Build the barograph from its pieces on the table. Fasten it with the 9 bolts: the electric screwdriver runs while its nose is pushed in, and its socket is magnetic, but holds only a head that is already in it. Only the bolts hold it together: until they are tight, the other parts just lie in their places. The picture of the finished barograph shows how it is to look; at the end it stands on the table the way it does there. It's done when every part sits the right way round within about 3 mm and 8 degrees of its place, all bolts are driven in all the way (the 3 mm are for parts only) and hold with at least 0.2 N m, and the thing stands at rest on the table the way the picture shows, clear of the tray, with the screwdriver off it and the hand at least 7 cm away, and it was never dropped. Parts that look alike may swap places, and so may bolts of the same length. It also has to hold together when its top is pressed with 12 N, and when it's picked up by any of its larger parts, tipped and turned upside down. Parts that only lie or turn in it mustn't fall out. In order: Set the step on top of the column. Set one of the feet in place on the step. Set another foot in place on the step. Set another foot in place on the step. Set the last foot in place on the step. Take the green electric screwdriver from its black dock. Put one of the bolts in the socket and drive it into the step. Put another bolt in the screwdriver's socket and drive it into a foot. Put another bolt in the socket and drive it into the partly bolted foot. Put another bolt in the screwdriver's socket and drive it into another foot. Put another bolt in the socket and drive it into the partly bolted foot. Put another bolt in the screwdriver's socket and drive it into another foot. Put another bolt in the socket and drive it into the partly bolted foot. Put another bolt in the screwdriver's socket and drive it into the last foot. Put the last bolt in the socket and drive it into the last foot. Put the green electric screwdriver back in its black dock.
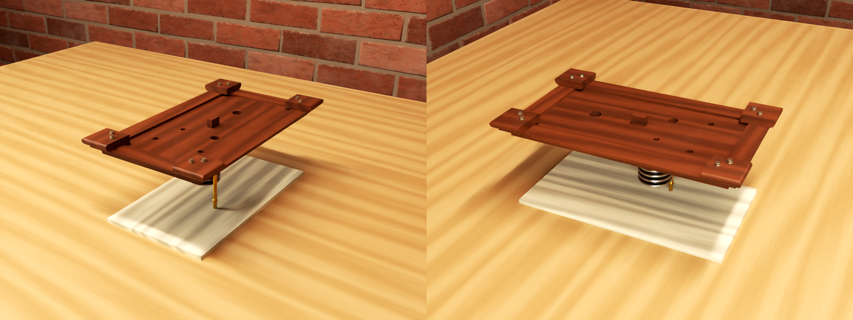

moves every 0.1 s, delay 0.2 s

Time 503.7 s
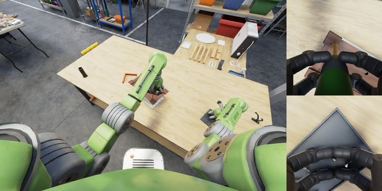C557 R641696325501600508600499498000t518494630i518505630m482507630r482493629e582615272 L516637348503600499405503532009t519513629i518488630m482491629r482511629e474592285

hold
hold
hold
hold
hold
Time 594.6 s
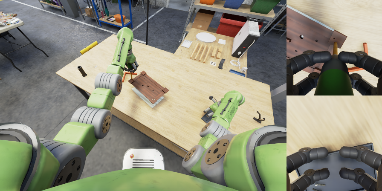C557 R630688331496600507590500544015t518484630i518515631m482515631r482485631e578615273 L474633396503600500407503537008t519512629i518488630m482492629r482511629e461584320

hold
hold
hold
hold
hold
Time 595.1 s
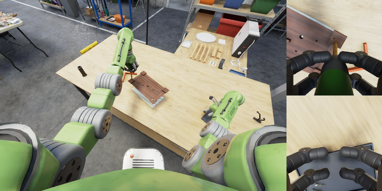C557 R630688331496600507590500544015t518484630i518515631m482515631r482485631e578615273 L474634396503600500407503537008t519512629i518488630m482492629r482511629e461584320

hold
hold
hold
hold
L498504498
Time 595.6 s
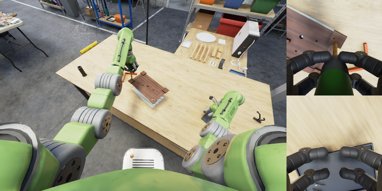C557 R631688331496600507590500544015t518484630i518515631m482515631r482485631e578615273 L474634396503600500407503537008t519512629i518488630m482492629r482511629e461584320

hold
hold
L499504498
hold
hold
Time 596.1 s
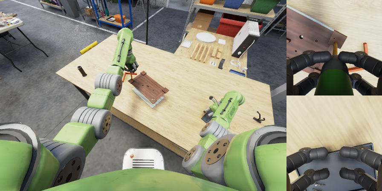C557 R630688331496600507590500544015t518484630i518515631m482515631r482485631e578615273 L474634396503600500407503537008t519512629i518488630m482492629r482511629e461585320

hold
hold
hold
hold
hold
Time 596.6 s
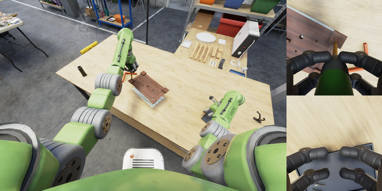C557 R630688331496600507590500544015t518484630i518515631m482515631r482485631e578615273 L474634396503600500407503537008t519512629i518488630m482492629r482511629e461585320

hold
hold
hold
hold
L499504499
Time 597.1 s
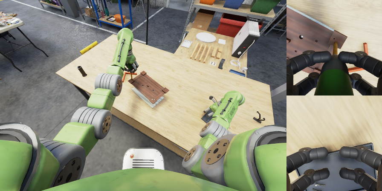C557 R630688331496600507590500544015t518484630i518515631m482515631r482485631e578615273 L474634396503600500407503537008t519512629i518488630m482492629r482511629e461585320

L499504498500501500500
hold
hold
hold
hold
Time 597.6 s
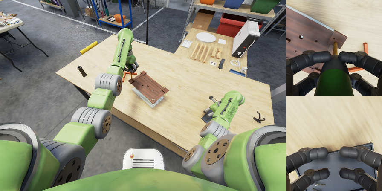C557 R630688331496600507590500544015t518484630i518515631m482515631r482485631e578615273 L474634396503600500407503537008t519513630i518488630m482492629r482511629e461585320

L498504498
hold
hold
L499504498
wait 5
L498501498500499500500
L498490498500497500500
L498479498500495500500
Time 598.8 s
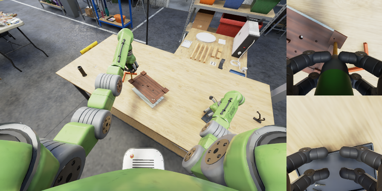C557 R630688331496600507590500544015t518484630i518515631m482515631r482485631e578615273 L474634396503600500407503537008t519513630i518488630m482492629r482511629e461585320

L499474499r500476480
L499476498500499500500
L499485497
L499492497
hold
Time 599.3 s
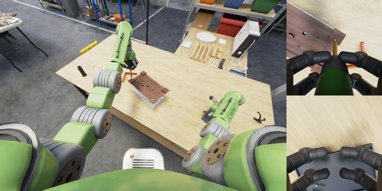C557 R631687331496600507590500544015t518484630i518515631m482515631r482485631e578615273 L474624395503600500406503533009t519513630i518488630m482492629r482511629e461578320

hold
hold
hold
Li500525478
hold
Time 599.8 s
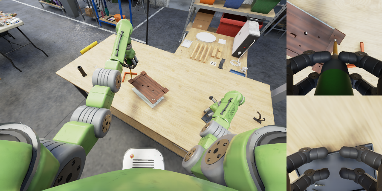C557 R631688331496600507590500544015t518484630i518515631m482515631r482485631e578615273 L474624395503600500406503533009t519513630i518488630m482492629r482511629e461578320

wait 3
Lt500487490
hold
hold
Lt499488491
Lt499489492
hold
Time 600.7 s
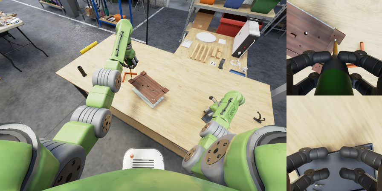C557 R631688331496600507590500544015t518484630i518515631m482515631r482485631e578615273 L474624395503600500406503533008t520512629i518488630m482492629r482511629e461578320

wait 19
R499496499 L501496497
R499493499 L506493495t499489492
R499496499501500500500 L516486489500501500500
R499502498 L527478483
R499504498 L534473481500501500500
R499502499 L535473481500502500500
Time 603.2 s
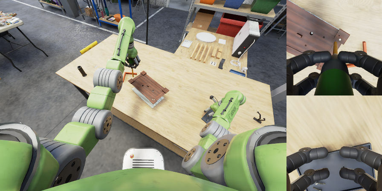C557 R631687331496600508590500544015t518484630i518515631m482515631r482485631e578615272 L482619391503600500406503534008t519512629i518488630m482492629r482511629e465575317

R499500499 L525480485
R499499499 L513488491
L504494495
hold
hold
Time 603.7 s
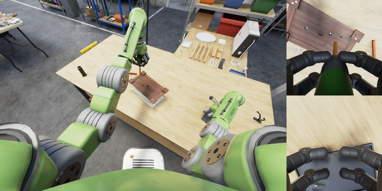C557 R630688331496600508590500544015t518484630i518515631m482515631r482485631e577615272 L493610386503600500406503535008t519512629i518488630m482492629r482511629e470570314

hold
L500498498
hold
R499499499
hold
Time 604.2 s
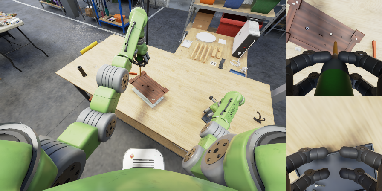C557 R630688331496600508590500544015t518484630i518515631m482515631r482485631e577615272 L493610386503600500406503535008t519512629i518488630m482492629r482511629e470569314

hold
hold
hold
hold
hold
Li500525477
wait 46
Lm501518488
Lm501518488
Lm501518488
Lm501518488
Lm501518488
Lm501518488
Lm501518488
Lm501518488
Lm501518488
Lm501518488
Lm501518488
Lm501518488
Lm501518488
Lm501518488
Lm501518488
Lm501518488
Lm501518488r501476480
Lm501518488r501476480
Lm501518488r501476480
Lm501518488r501476480
Lm501518488r501476480
Lm501518488r501476480
Lm501518488r501476480
Lm501518488r501476480
Lm501518488r501476480
Lm501518488r501476480
Lm501518488r501476480
Lm501518488r501476480
Lm501518488r501476480
Lm501518488r501476480
R500498499500498500500 Lm501518488r501476480
R501497498500493500500 Lm501518488r501476480
R503496496500484499500 Lm501518488r501476480
R508493494500472499500 Lm501518488r501476480
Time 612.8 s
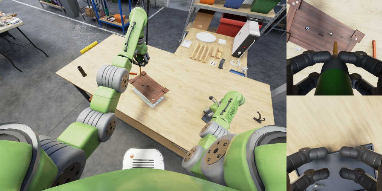C557 R631688331496600508587500549015t518484630i518515631m482515631r482485631e578615273 L493610386503600500406503535008t519512629i518488630m482492629r482511629e470569314

R510492493500466500500 Li501525478m501518488r501476480
R508496494500470500500 Li501525478m501518488r501476480
R505501496500480500500 Li501525478m501518488r501476480
R502505498500490500500 Lm501518488r501476480
R500506499 Li501525478m501518488r501476480
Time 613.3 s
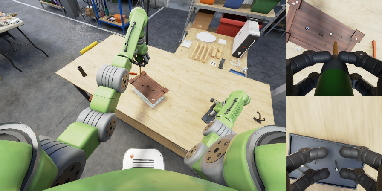C557 R635686328493600505555499583015t518484630i518515631m482515631r482485631e582614274 L493610386503600500406503535008t519512629i518488630m482492629r482511629e470569314

Li501525478m501518488r501476480
Li501525478m501518488r501476480
Li501525478m501518488r501476480
Li501525478m501518488r501476480
Li501525478m501518488r501476480
Li501525478m501518488r501476480
Li501525478m501518488r501476480
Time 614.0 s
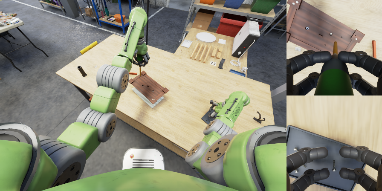C557 R635688328493600505551500586015t518484630i518515631m482515631r482485631e582614274 L493610386503600500406503535008t519512629i518488630m482492629r482511629e470569314

Li501525478m501518488r501476480
Li501525478m501518488r501476480
Li501525478m501518488r501476480
Li501525478m501518488r501476480
Li501525478m501518488r501476480
Li501525478m501518488r501476480
Li501525478m501518488r501476480
Li501525478m501518488r501476480
Li501525478m501518488r501476480
Li501525478m501518488r501476480
Li501525478m501518488r501476480
Li501525478m501518488r501476480
Li501525478m501518488r501476480
Li501525478m501518488r501476480
Li501525478m501518488r501476480
Li501525478m501518488r501476480
Li501525478m501518488r501476480
Li501525478m501518488r501476480
Li501525478m501518488r501476480
Li501525478m501518488r501476480
Li501525478m501518488r501476480
Li501525478m501518488r501476480
Li501525478m501518488r501476480
Li501525478m501518488r501476480
Li501525477m501518488r501476479
Li501525477m501518488r501476479
Li501525478m501518488r501476480
Li501525478m501518488r501476480
Li501525478m501518488r501476480
Li501525477m501518488r501476479
Li501525477m501518488r501476479
Li501525478m501518488r501476480
Li501525478m501518488r501476480
Li501525477m501518488r501476479
Li501525477m501518488r501476479
Li501525477m501518488r501476479
Li501525478m501518488r501476480
Li501525478m501518488r501476480
Li501525477m501518488r501476479
Li501525477m501518488r501476479
Li501525477m501518488r501476479
Li501525477m501518488r501476479
Li501525477m501518488r501476479
Li501525477m501518488r501476479
Li501525477m501518488r501476479
R499500498t500501500i500499500m500499500r500501500 Li501525477m501518488r501476479
R499502498t500503499i500496498m500496498r500504498 Li501525477m501518488r501476479
R499505498t500504498i500494497m500494497r500506497 Li501525477m501518488r501476479
R499508499t500504498i500493497m500493497r500507497 Li501525477m501518488r501476479
R499509499500501500500t500504499 Li501525477m501518488r501476479
R499507499t500499502i500503502m500503502r500497502 Li501525477m501518488r501476479
R500503499500500500500 Li501525477m501518488r501476479
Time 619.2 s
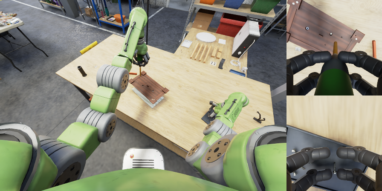C557 R635692328492600505551500586003t518489628i518509628m482508628r482491628e583616275 L493610386503600500406503535008t519512629i518488630m482492629r482511629e470569314

Rr500496503 Li501525477m501518488r501476479
R499500498i500502502m500503502 Li501525477m501518488r501476479
Rt500502500m500501501 Li501525477m501518488r501476479
Rt500506500i500496501m500496501r500504501 Li501525477m501518488r501476479
Li501525477m501518488r501476479
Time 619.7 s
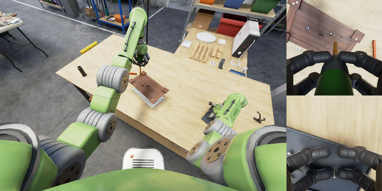C557 R636692328493600505551500586008t518488631i518512630m482512630r482488630e583616275 L493610386503600500406503535008t519512629i518488630m482492629r482511629e470569314

Rt500504500i500495500m500496500r500504500 Li501525477m501518488r501476479
Rt500504500i500495500m500495500r500505500 Li501525477m501518488r501476479
Rt500501500i500498500m500498500r500502500 Li501525477m501518488r501476479
Rt500500499i500498498m500498499r500502499 Li501525477m501518488r501476479
Rt500501497i500496496m500496497r500504497 Li501525477m501518488r501476479
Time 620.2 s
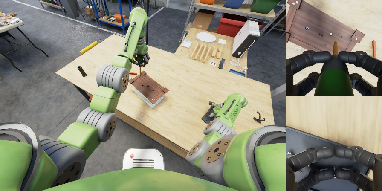C557 R636692328493600505551500586000t518494631i518507631m482507630r482493630e583616275 L493610386503600500406503535008t519512629i518488630m482492629r482511629e470569314

Rt500502498i500496497 Li501525477m501518488r501476479
Rm500496498r500504498 Li501525477m501518488r501476479
R498497499t500502499i500496498m500495498r500505498 Li501525477m501518488r501476479
R498491499t500503498i500495497m500494497r500506497 Li501525477m502518488r501476479
R499486499 Li501525477m502518488r501476479
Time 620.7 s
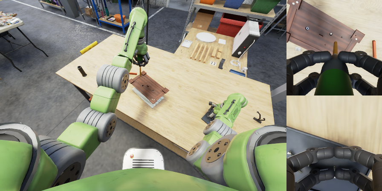C557 R636692328493600504551500586000t518494630i518506629m482507629r482493629e583616275 L493610386503600500406503535008t519512629i518488630m482492629r482511629e470569314

R499485499 Li501525477m502518488r501476479
R499489499i500495498 Li501525477m502518488r501476479
Li501525477m502518488r501476479
R499498499 Li501525477m502518488r501476479
Li501525477m502518488r501476479
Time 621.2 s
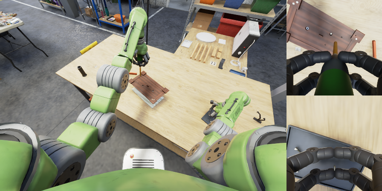C557 R635687328493600505552500586000t518494629i518506629m482507630r482493630e582614274 L493610386503600500406503535008t519512629i518488630m482492629r482511629e470569314

Li501525477m502518488r501476479
Li501525477m502518488r501476479
Li501525477m502518488r501476479
Li501525477m502518488r501476479
Li501525477m502518488r501476479
Li501525477m502518488r501476479
Li501525477m502518488r501476479
Li501525477m502518488r501476479
Li501525477m502518488r501476479
Li501525477m502518488r501476479
Li501525477m502518488r501476479
Li501525477m502518488r501476479
Li501525477m502518488r501476479
Li501525477m502518488r501476479
Li501525477m502518488r501476479
Li501525477m502518488r501476479
Li501525477m502518488r501476479
Li501525477m502518488r501476479
Li501525477m502518488r501476479
Li501525477m502518488r501476479
Li501525477m502518488r501476479
Li501525477m502518488r501476479
Li502525477m502518488r502476479
Li502525477m502518488r502476479
Li502525477m502518488r502476479
Li502525477m502518488r502476479
Li502525477m502518488r502476479
Li502525477m502518488r502476479
Li502525477m502518488r502476479
Li502525477m502518488r502476479
Li502525477m502518488r502476479
Li502525477m502518488r502476479
Li502525477m502518488r502476479
Li502525477m502518488r502476479
Li502525477m502518488r502476479
Li502525477m502518488r502476479
Li502525477m502518488r502476479
Li502525477m502518488r502476479
Li502525477m502518488r502476479
R498498499500499500500 L501498497i502525477m502518488r502476479
R495497500501496501500 L505498495i502525477m502518488r502476479
R490495501504490503500 L512498490i502525477m502518488r502476479
R485492502507484505500 L520498485i502525477m502518488r502476479
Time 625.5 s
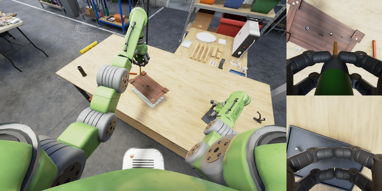C557 R635687328492600505549500587000t518494629i518506629m482507630r482493630e582614274 L495610385503600500406503535008t519512629i518488630m482492629r482511629e471569314

R479490503510478507500 L530499479i502525477m502518488r502476479
R473489504513473508500 L538498476i502525477m502518488r502476479e519503490
R470488506516470508500 L542499474i502525477m502518488r502476479
R469487507518468507500 L543499473i502525477m502518488r502476479
R468487506520469506500 L543500473i502525477m502518488r502476479
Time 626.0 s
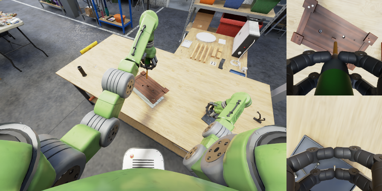C557 R624682331477596516514487598000t518494629i518506629m482507630r482493630e579615270 L510610376503600500406503535008t519512629i518488630m482492629r482511629e479571308

R468487506522470506500 L543500473i502525477m502518488r502476479
R468487506523470505500 L543499472i502525477m502518488r502476479
R468487506525471504500 L543499471i502525477m502518488r502476479e523502491
R468487506526473502500 L542499472i502525477m502518488r502476479
R468488506527474501500 L538499475i502525477m502518488r502476479
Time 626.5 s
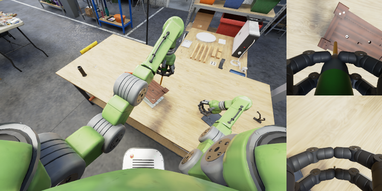C557 R606675336455583533463449578000t518494629i518506629m482507630r482494630e574619266 L534611361502600500406502535008t519512629i518488630m482492629r482511629e491570300

R468488507529475501500 L531498480i502525477m502518488r502476479
R467489506530477500500 L523502484i502525477m502518488r502476479
R467488506531479499500 L513506490i502525477m502518488r502476479
R467488507532480498500 L506509494500501499500i502525477m502518488r502476479
R468487507533482497500 L501508497i502525477m502518488r502476479
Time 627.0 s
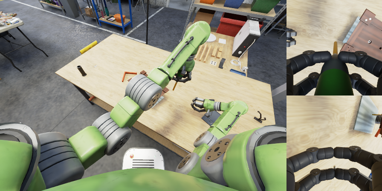C557 R588667341436562546439423518000t518494629i518506629m482507630r482494630e568623261 L552611351502600499406502535008t519512629i518488630m482492629r482511629e499568297

R467488507534484497500 L499505499500500499500i502525477m502518488r502476479
R468488507535486496500 Li502525477m502518488r502476479
R468488506535488496500 Li502525477m502518488r502476479
R468488505535490495500 Li502525477m502518488r502476479
R468489505536492495500 Li502525477m502518488r502476479
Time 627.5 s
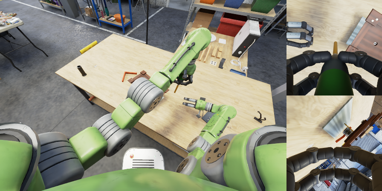C557 R570660345424534555438439451000t518494629i518506629m482507630r482494630e562629257 L554615350503600499407503536008t519512629i518488630m482492629r482511629e500570297

R469489506535494495500 Li502525477m502518488r502476479
R472490506531497495500 Li502525477m502518488r502476479
R478492504525499496500 Li502525477m502518488r502476479
R484495502518499497500 Li502525477m502518488r502476479
R491496500511500498500 Li502525477m502518488r502476479
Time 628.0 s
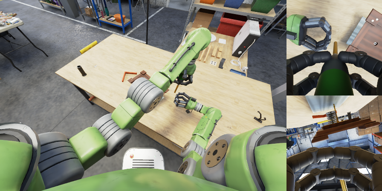C557 R554653349419507558442487420000t518494629i518506629m482507630r482494630e556634254 L554615350503600499407503536008t519512629i518488630m482492629r482511629e500571297

R496498499505500500500 Li502525477m502518488r502476479
R498499499 Li502525477m502518488r502476479
Li502525477m502518488r502476479
Li502525477m502518488r502476479
Li502525477m502518488r502476479
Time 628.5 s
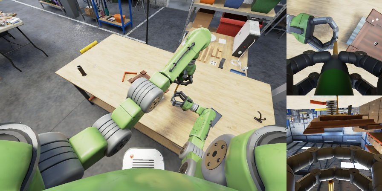C557 R551652350419500558442499419000t518494629i518506629m482507630r482494630e555635254 L554615350503600499407503536008t519512629i518488630m482492629r482511629e500570297

Li502525477m502518488r502476479
Li502525478m502518488r502476480
Li502525478m502518488r502476480
Li502525477m502518488r502476479
Li502525477m502518488r502476479
Li502525477m502518488r502476479
Li502525477m502518488r502476479
Li502525477m502518488r502476479
Li502525477m502518488r502476479
Li502525477m502518488r502476479
Li502525477m502518488r502476479
Li502525477m502518488r502476479
Li502525477m502518488r502476479
Li502525477m502518488r502476479
L498499498500503500500i502525477m502518488r502476479
L497501497500507500500i502525477m502518488r502476479
L496503496500512500500i502525477m502518488r502476479
L495504496500516500500i502525477m502518488r502476479
L496503497500513500500i502525477m502518488r502476479
L498502498500507500500i502525477m502518488r502476479
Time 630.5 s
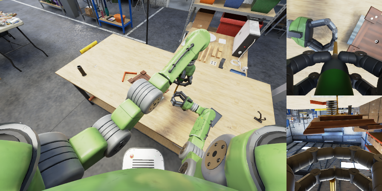C557 R551652350419500558442499419000t518494629i518506629m482507630r482494630e555635254 L553616349503600499412503548008t519512629i518488630m482492629r482511629e499573296

L498500498i502525477m502518488r502476479
Li502525477m502518488r502476479
L497499498i502525477m502518488r502476479
L497499498i502525477m502518488r502476479
Li502525477m502518488r502476479
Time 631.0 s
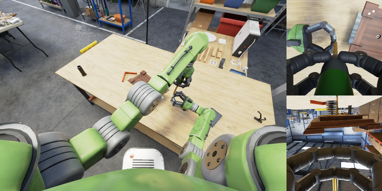C557 R551652350419500558442499419000t518494629i518506629m482507630r482494630e555635254 L552618349503600498417504556008t519512629i518488630m482492629r482511629e499574296

L499499497i502525477m502518488r502476479
Li502525477m502518488r502476479
L500499498t499488491i502525477m502518488r502476479
Li502525477m502518488r502476479
L499498499i502525478m502518488r502476480
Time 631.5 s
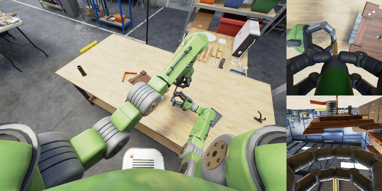C557 R551652350419500558442499419000t518494629i518506629m482507630r482494630e555635254 L552618349503600499417503556008t519512629i518488630m482492629r482511629e499575296

L499498500i502525478m502518488r502476480
L498498500i502525478m502518488r502476480
Li502525478m502518488r502476480
L497499499i502525478m502518488r502476480
Li502525478m502518488r502476480
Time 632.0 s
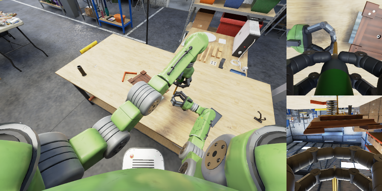C557 R551652350419500558442499419000t518494629i518506629m482507630r482494630e555635254 L552618349503600498417503556008t519512630i518488630m482492629r482511629e499575296

L497498498i502525478m502518488r502476480
L498498497i502525478m502518488r502476480
Li502525478m502518488r502476480
L499499498i502525478m502518488r502476480
Li502525478m502518488r502476480
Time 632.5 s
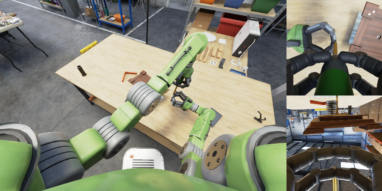C557 R551652350419500558442499419000t518494629i518506629m482507630r482494630e555635254 L552618349503600498417504556008t519512630i518488630m482492629r482511629e498575296

L499499499i502525478m502518488r502476480
L499500499i502525478m502518488r502476480
Li502525478m502518488r502476480
Li502525478m502518488r502476480
Li502525478m502518488r502476480
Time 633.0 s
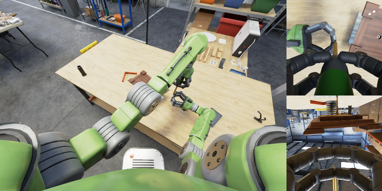C557 R551652350419500558442499419000t518494629i518506629m482507630r482494630e555635254 L552618349503600498417503556008t519512630i518488630m482492629r482511629e499575296

Li502525478m502518488r502476480
Li502525478m502518488r502476480
Li502525478m502518488r502476480
Li502525478m502518488r502476480
Li502525478m502518488r502476480
Li502525478m502518488r502476480
Li502525478m502518488r502476480
Li502525478m502518488r502476480
Li502525478m502518488r502476480
Li502525478m502518488r502476480
Li502525478m502518488r502476480
Li502525478m502518488r502476480
Li502525478m502518488r502476480
Li502525478m502518488r502476480
Li502525478m502518488r502476480
Li502525478m502518488r502476480
Li502525478m502518488r502476480
Li502525478m502518488r502476480
Li502525478m502518488r502476480
Li502525478m502518488r502476480
Li502525478m502518488r502476480
Li502525478m502518488r502476480
Li502525478m502518488r502476480
Li502525478m502518488r502476480
Li502525478m502518488r502476480
Lt499488490i502525478m502518488r502476480
Li502525478m502518488r502476480
Li502525478m502518488r502476480
Li502524478m502518488r502476480
Li502524478m502518488r502476480
Li502524478m502518488r502476480
Li502524478m502518488r502476480
Li502524478m502518488r502476480
Li502524478m502518488r502476480
Li502524478m502518488r502476480
Li502524478m502518488r502476480
Li502524478m502518488r502476480
Li502524478m502518488r502476480
Li502524478m502518488r502476480
Li502524478m502518488r502476480
Li502524478m502518488r502476480
Li502524478m502518488r502476480
Li502524478m502518488r502476480
Li502524478m502518488r502476480
Rt500501499i500498498m500497498r500503498 Li502524478m502518488r502476480
Rt500496500i500504500m500503499r500497499 Li502524478m502518488r502476480
Rt500492501i500508501m500507500r500493500 Li502524478m502518488r502476480
Rm500507501r500492501 Li502524478m502518488r502477480
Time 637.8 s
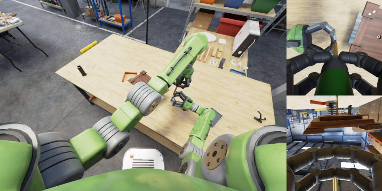C557 R551652350419500558442499419000t518493629i518507629m482507629r482493629e555635254 L552619349503600498417504556009t519513630i518488630m482492629r482511629e499575296

Ri500505501m500507502r500492502 Li502524478m502518488r502476480
Rm500503501r500497501 Li502524478m502518488r502476480
Li502524478m502518488r502476480
Li502524478m502518488r502476480
R501499497m500499500 Li502524478m502518488r502476480
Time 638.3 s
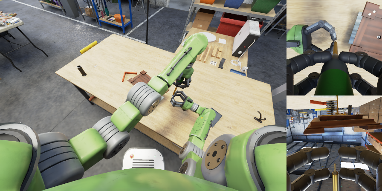C557 R551652350419500558442499419012t518486630i518514630m482515631r482485631e555635254 L552619349503600498417503556009t519513630i518488630m482492629r482511629e499575296

R504499495 Li502524478m502518488r502477480
R509499492 L499494499i502524478m502518488r502477480
R515500488500500499500 L498491499i502524479m502518489r502477481
R519501487497500497500 L495489500i502524479m502518489r502477481
R520503487493499495500 L491490502t500487489i502524478m502518488r502477480
R524506487488499492500 L482494508i502524478m502518488r501477480
